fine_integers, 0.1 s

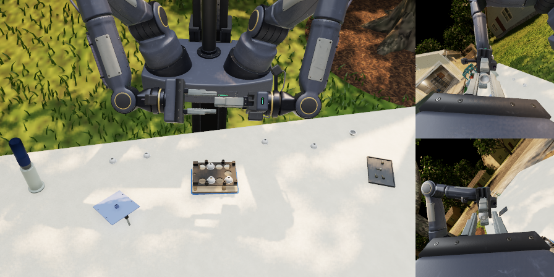R 456 30 300, 0 100 0, 71 0 -71, 34. L 453 49 300, 0 -100 -1, -71 1 -71, 24. Base. Camera 1233 56 920, -72 -3 -69, -5 100 0
45581,3032,29973,-14827,-6133,-6131,3410,45295,4871,29977,7270,-17667,17551,2410,0,0,0

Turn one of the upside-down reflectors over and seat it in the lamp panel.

45568,3029,29971,-14834,-6142,-6131,3410,45291,4911,29963,7269,-17673,17545,2033,4,-8,1
